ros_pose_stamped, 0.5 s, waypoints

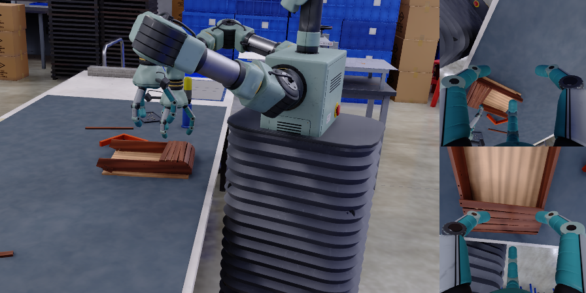R 475 -37 122, 0 0 -100, -5 -100 0, 88, tips 0 -52 146, 45 26 146, -45 26 146. L 373 282 261, 0 0 -100, 8 100 0, 86, tips 0 51 146, 44 -25 146, -44 -25 146. Base. Camera -326 1429 652, 37 -87 -33, -91 -41 5
right_pose: {position: {x: 0.4751, y: -0.0367, z: 0.1219}, orientation: {x: -1.000, y: 0.025, z: -0.002, w: 0.000}}
right_gripper: {position: 0.0877}
right_thumb: {thumb_x: 0.0000, thumb_y: -0.0517, thumb_z: 0.1463}
right_index: {index_x: 0.0450, index_y: 0.0257, index_z: 0.1460}
right_middle: {middle_x: -0.0451, middle_y: 0.0259, middle_z: 0.1465}
left_pose: {position: {x: 0.3729, y: 0.2821, z: 0.2613}, orientation: {x: -0.042, y: -0.999, z: -0.001, w: 0.002}}
left_gripper: {position: 0.0858}
left_thumb: {thumb_x: 0.0000, thumb_y: 0.0511, thumb_z: 0.1456}
left_index: {index_x: 0.0439, index_y: -0.0254, index_z: 0.1458}
left_middle: {middle_x: -0.0440, middle_y: -0.0253, middle_z: 0.1458}
base: {forward: 0.0000, left: 0.0000, turn_left: 0.000}

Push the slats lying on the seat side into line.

right_pose: {position: {x: 0.5342, y: -0.1478, z: 0.1127}, orientation: {x: -0.990, y: -0.139, z: 0.000, w: 0.000}}
right_gripper: {position: 0.1421}
right_thumb: {thumb_x: 0.0000, thumb_y: -0.0830, thumb_z: 0.1468}
right_index: {index_x: 0.0713, index_y: 0.0409, index_z: 0.1468}
right_middle: {middle_x: -0.0705, middle_y: 0.0412, middle_z: 0.1472}
left_pose: {position: {x: 0.3850, y: 0.2444, z: 0.2079}, orientation: {x: -0.493, y: -0.870, z: -0.002, w: 0.003}}
left_gripper: {position: 0.1421}
left_thumb: {thumb_x: 0.0000, thumb_y: 0.0827, thumb_z: 0.1471}
left_index: {index_x: 0.0711, index_y: -0.0411, index_z: 0.1469}
left_middle: {middle_x: -0.0712, middle_y: -0.0411, middle_z: 0.1470}
